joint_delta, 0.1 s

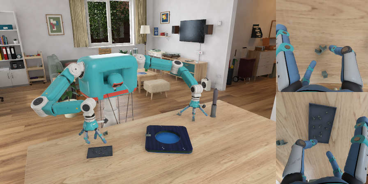R joints 28 57 -33 114 63 -98 112, 385 -329 100, 0 0 -100, 42 -91 0, 37, tips 0 -25 123, 96 0 109, 0 26 123, -94 0 111. L joints 56 67 -76 74 -89 66 -34, 480 472 53, -3 -2 -100, 63 -78 0, 52, tips 0 33 123, 97 0 108, 0 -32 123, -96 0 108. Torso joints 474. Base. Camera 1311 -671 703, -77 56 -32, 59 80 -2

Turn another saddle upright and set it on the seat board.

R500500500500500500500501t500500500i500500500m500500500r497500497 L493469508432547529436501t500500500i500500500m500500500r499500500 B500500500
